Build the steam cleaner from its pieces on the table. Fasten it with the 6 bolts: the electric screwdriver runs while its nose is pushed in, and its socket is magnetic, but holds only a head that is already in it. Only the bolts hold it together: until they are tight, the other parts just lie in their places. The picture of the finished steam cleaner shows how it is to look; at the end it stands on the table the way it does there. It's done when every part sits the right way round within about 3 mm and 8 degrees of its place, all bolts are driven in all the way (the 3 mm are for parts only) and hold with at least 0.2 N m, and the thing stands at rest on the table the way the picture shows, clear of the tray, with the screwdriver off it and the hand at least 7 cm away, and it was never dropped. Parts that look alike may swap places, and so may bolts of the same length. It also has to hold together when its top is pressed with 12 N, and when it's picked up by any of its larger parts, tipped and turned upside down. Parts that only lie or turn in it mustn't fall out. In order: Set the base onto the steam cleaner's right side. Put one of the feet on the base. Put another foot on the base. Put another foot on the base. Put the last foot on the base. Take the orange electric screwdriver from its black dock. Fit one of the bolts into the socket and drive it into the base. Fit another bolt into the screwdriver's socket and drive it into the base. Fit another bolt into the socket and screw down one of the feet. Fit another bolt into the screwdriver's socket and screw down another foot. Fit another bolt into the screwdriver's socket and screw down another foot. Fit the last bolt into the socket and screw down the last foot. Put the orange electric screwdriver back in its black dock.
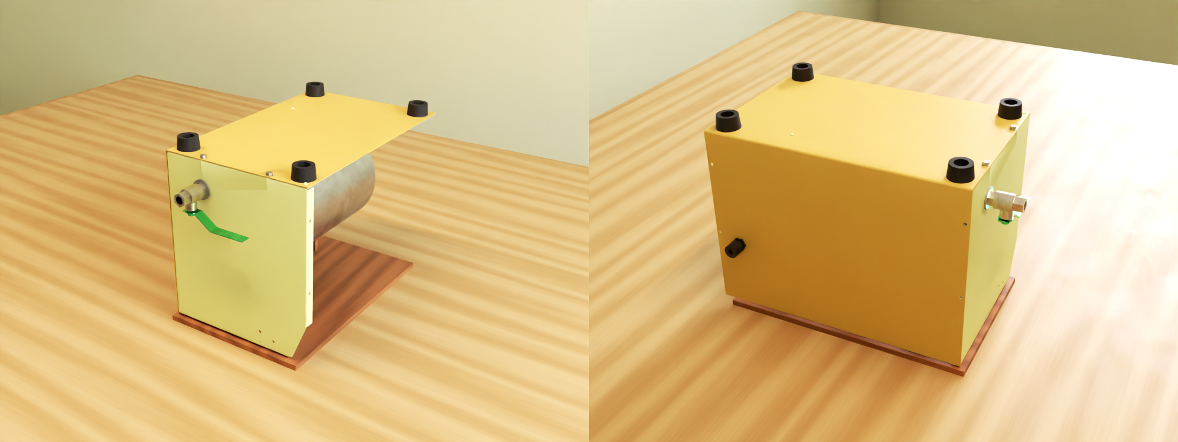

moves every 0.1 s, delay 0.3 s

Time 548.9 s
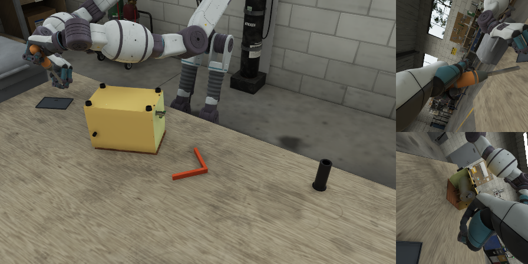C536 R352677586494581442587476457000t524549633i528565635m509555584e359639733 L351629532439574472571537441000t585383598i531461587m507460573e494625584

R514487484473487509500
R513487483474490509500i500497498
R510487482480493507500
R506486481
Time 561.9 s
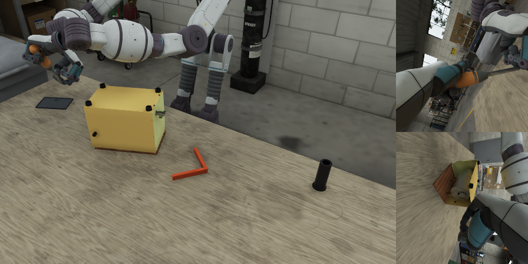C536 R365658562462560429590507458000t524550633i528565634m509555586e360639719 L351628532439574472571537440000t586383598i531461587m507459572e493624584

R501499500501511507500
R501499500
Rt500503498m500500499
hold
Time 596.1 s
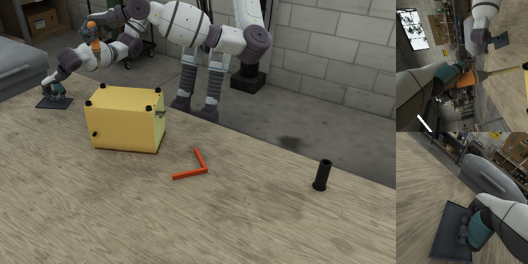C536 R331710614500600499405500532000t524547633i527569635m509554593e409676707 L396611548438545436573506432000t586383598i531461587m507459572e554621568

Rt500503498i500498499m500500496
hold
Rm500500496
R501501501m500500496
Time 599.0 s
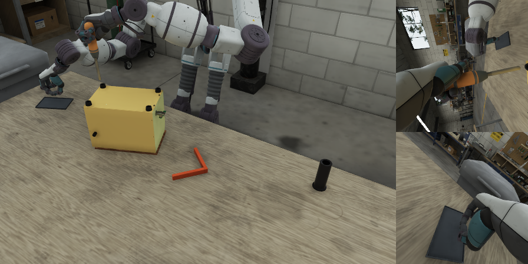C536 R331699614501600500404501529000t524549633i528565635m509556578e406674706 L392613547437548439573508432000t586383598i531461587m507459572e550620568

R507491487504468489500e476488505 L460513484515501499500
R508491488502467491500 L461513483515501499500
R509490489500467492500 L460512483514501499500
R509490488500467492500 L461511485514501499500
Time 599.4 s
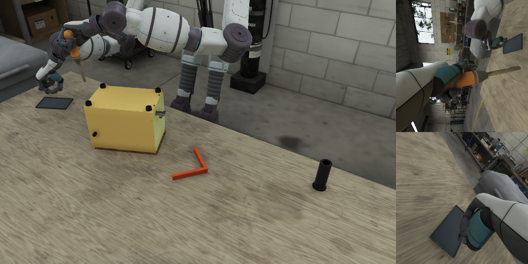C536 R334695610513599511402515490000t524550633i528565635m509556578e398670708 L374620541437560451572521434000t586383598i531461587m507459572e533619568

R509490488499467493500 L468509488511500499500
R509490488498467495500 L478506491508500499500
R511490489496466496500 L490503496504500499500
R511490490495466497500
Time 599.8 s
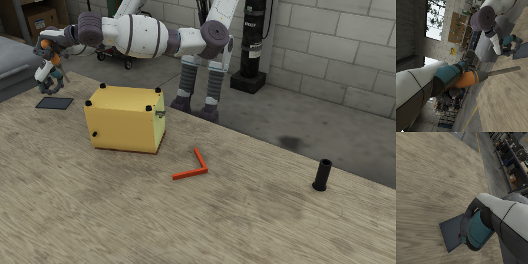C536 R338691604516596523424527441000t524550633i528565635m509556578e387664710 L355627534437571468571535439000t586383598i531461587m507459572e507616573

R511490490494467498500
R511490489493467499500
R511491489492467499500
R509491490491468500500
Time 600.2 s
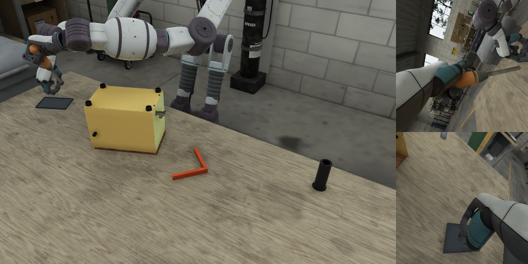C536 R342687600509596525458526413000t524550633i528565635m509556578e382661712 L351628532438573472571538441000t586383598i531461587m507459572e502615575

R510490490489469501500
R511490491487469502500
R511490491486469503500
R511491491485470503500e499500503
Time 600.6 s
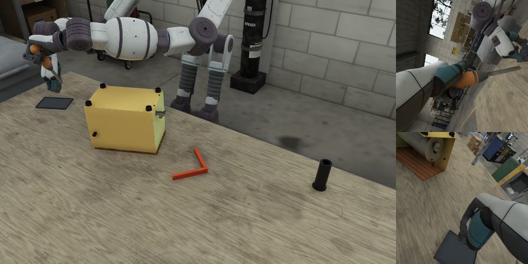C536 R346683595498599516505516401000t524550633i528565635m509556578e377657713 L351628532438573471571537441000t586383598i531461587m507459572e503615574

R510491491483471504500
R509492492481473505500
R509491493480474506500
R509492493479474506500
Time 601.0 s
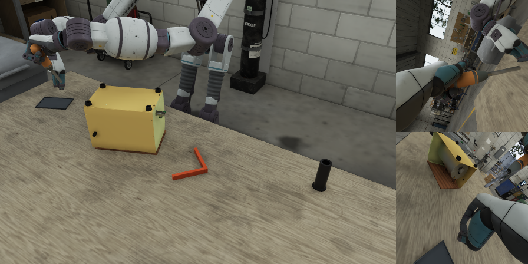C536 R350679590490599493548499412000t524550633i528565635m509556578e375656715 L351628532438573471571537441000t586383598i531461587m507459572e503615574

R509492492478476507500
R508492490476478507500
R510494490475480508500e515512499
R510494491474481508500 L500499500
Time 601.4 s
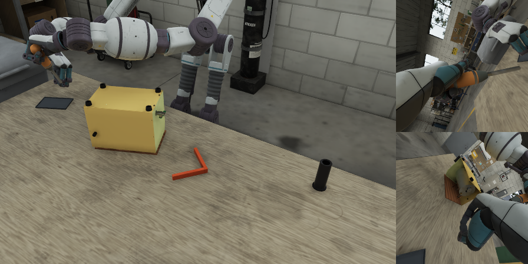C536 R354675585490591461579484441000t524550633i528565635m509556578e376657718 L351628532438573471571537441000t586383598i531461587m507459572e503615574

R510494491472483509500
R509494489471486509500
R509495488471488508500
R509493486473489508500
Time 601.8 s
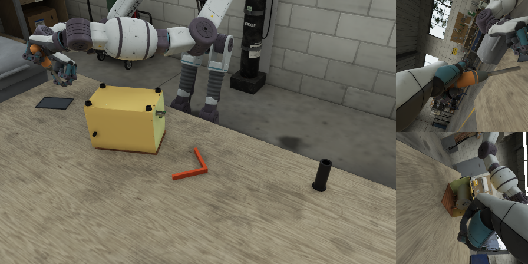C536 R358671580497569428595479476000t524550633i528565635m509556578e382661718 L351628532438573471571538441000t586383598i531461587m507459572e503615574

R507490483482493506500
R505487480
R502487483
R501491489
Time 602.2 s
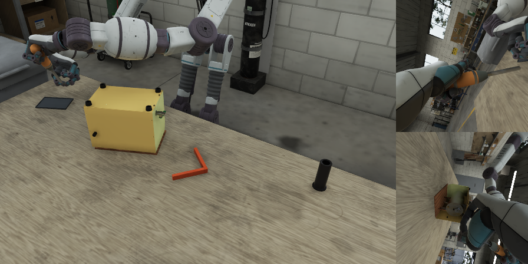C536 R363666573507534406599487502000t524550633i528565635m509556578e390667714 L351628532438573471571537441000t586383598i531461587m507459572e503615574

R500496495
hold
hold
hold
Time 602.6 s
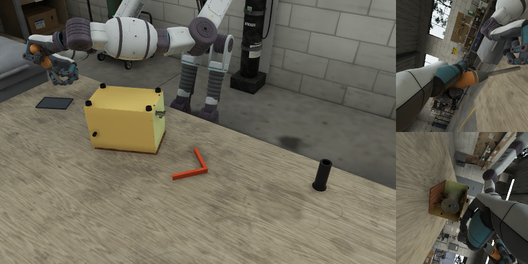C536 R364661566508528404599489505000t524550633i528565635m509556578e390665707 L351628532438573471571537441000t586383598i531461587m507459572e503615574

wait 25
Rt502504498
hold
hold
hold
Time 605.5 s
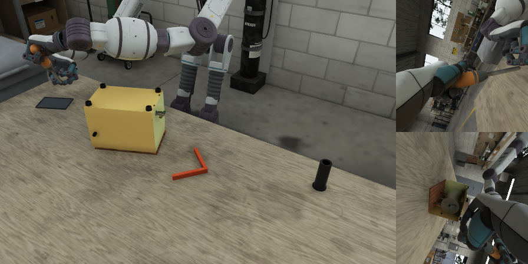C536 R364661566508528404599489505000t524550633i528565635m509556578e389665707 L351628532438573471571537441000t586383598i531461587m507459572e503615574

hold
hold
hold
hold
hold
hold
hold
hold
hold
hold
hold
Rt501504498
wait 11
Rt501505498
R501499499t501507496i501494496
R502498496i501493496
R502498495
R502498495
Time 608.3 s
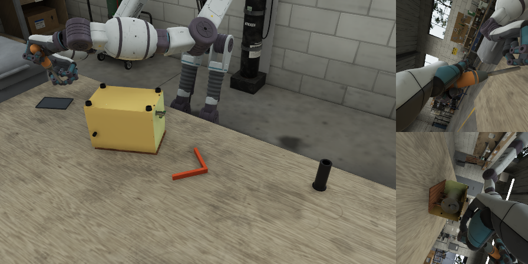C536 R364661566508528404599489505000t525550633i528565635m509556578e389665707 L351628532438573471571537441000t586383598i531461587m507459572e503615574

R502498495
R501498496
R501498497
R501498499
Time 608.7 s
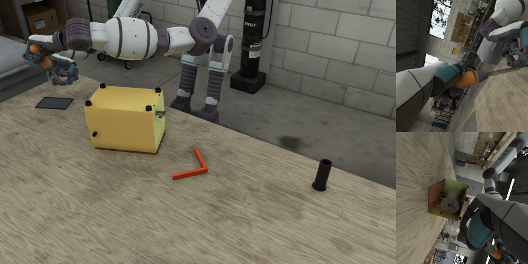C536 R364660564508528404599489505000t525550633i528565635m509556578e390665705 L351628532438573471571537441000t586383598i531461587m507459572e503615574

R500498500
R500498501
R500498500
R500498500
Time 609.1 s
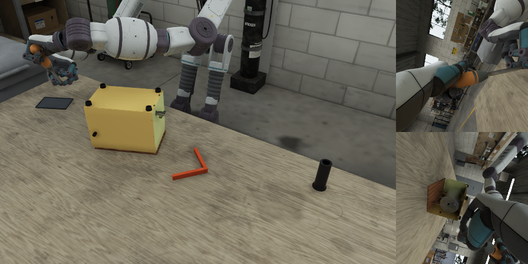C536 R365659562508528404599489505000t525550633i528565635m509556578e390665704 L351628532438573471571537441000t586383598i531461587m507459572e503615574

R500498500
R500498500
hold
hold
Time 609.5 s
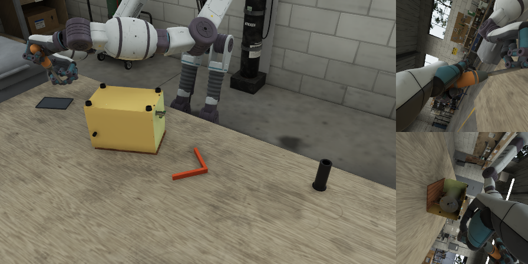C536 R365659562508528404599489505000t525550633i528565635m509556578e389665704 L351628532438573471571537441000t586383598i531461587m507459572e503615574

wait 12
R500500500
R500500499
R500501498
hold
R500500498
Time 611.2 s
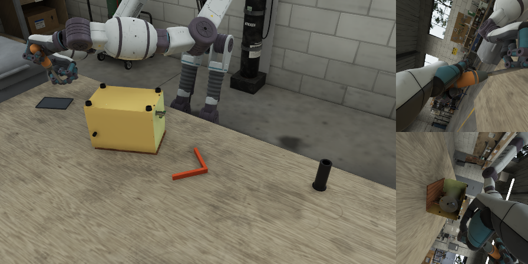C536 R365658562508528404599489505000t525550633i528565635m509556578e389665704 L351628532438573471571538441000t586383598i531461587m507459572e502615574

R500500498
R500500499504500499500
R500499500510501498500
R500497500515501498500
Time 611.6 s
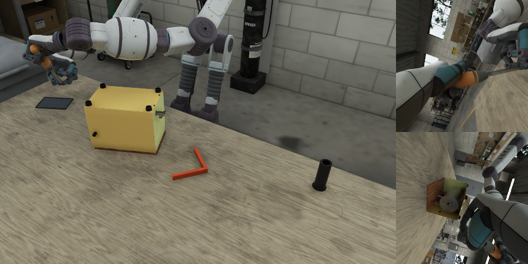C536 R365659562508528404599489505000t525550633i528565635m509556578e389664703 L351628532438573471571537441000t586383598i531461587m507459572e503615574

R500496501517501497500
R500496501517500497500
R500497500516500497500
R500498500512500498500
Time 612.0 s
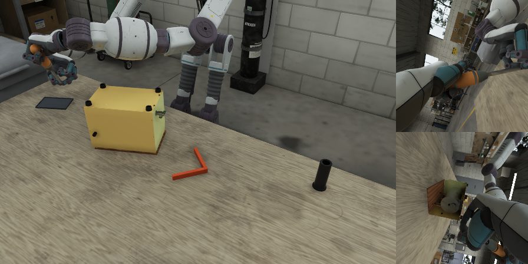C536 R365659562508543410599486502000t525550633i528565635m509556578e384660702 L351628532438573471571537440000t586383598i531461587m507459572e503615574

R500499500506500499500
hold
hold
hold
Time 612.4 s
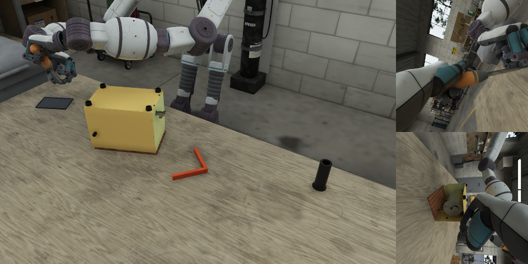C536 R365658562510559420598482499000t525550633i528565635m509556578e379656699 L351628532438573471571537441000t586383598i531461587m507459572e503615574

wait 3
R500500501500501500500
R500500500500503502500
R501499500501505503500
R502499500501508505500
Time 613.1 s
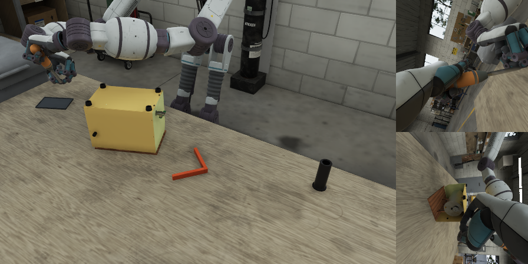C536 R365658562510560421598482499000t525550633i528565635m509556578e379655699 L351628532438573471571538441000t586383598i531461587m507459572e503615574

R502499500500511506500
R502500500500512507500t500507496
R502499500500512507500
R502499500500512507500
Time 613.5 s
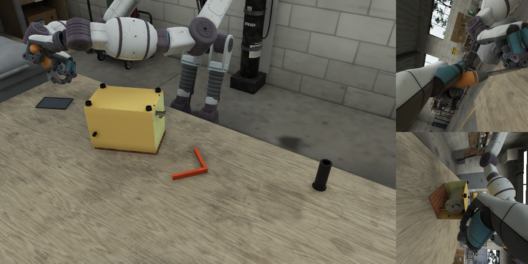C536 R364658562501561421599486491000t525550633i528565635m509556578e379657701 L351628532438573471571538441000t586383598i531461587m507459572e503615574

R501499500500511507500
R501499500500507504500
hold
hold
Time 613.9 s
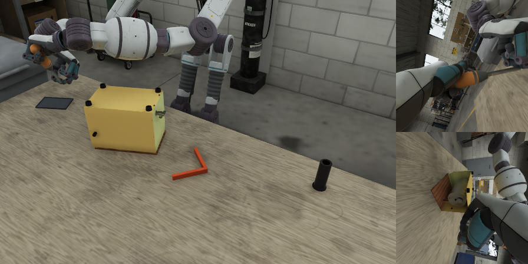C536 R364659562481561423596497473000t524550633i528564634m509556578e381660707 L351628532438573471571537441000t586383598i531461587m507459572e503615574

hold
Rt501507496
hold
Rt501505497i501496498
R500499500t501504498i501497499
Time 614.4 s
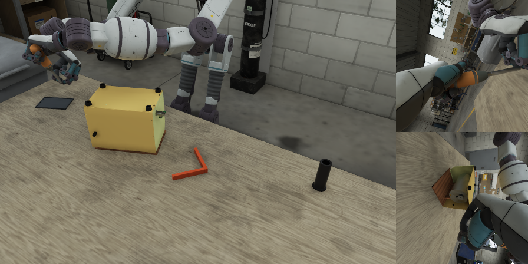C536 R364658562474560425594500467000t524550633i528564634m509556578e382661709 L351628532438573471571537441000t586383598i531461587m507459572e503615574

hold
Rt500503498i500498499
R500500501
R501502502i500499499m500499501
R501504503t500502499i500499500m500499502
R500506504
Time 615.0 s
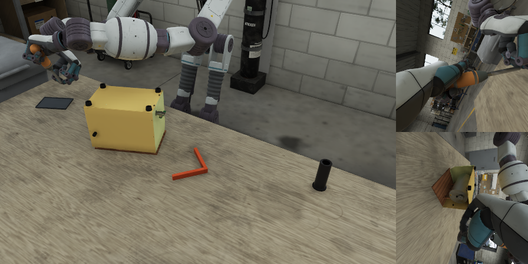C536 R364658562474560425594500467000t524549633i528564634m509556578e382661709 L351628532438573471571537441000t586383598i531461587m507459572e503615574

R500507504t501502499m500500502
R500508504
R501506504t500503499
R501505503m500500501
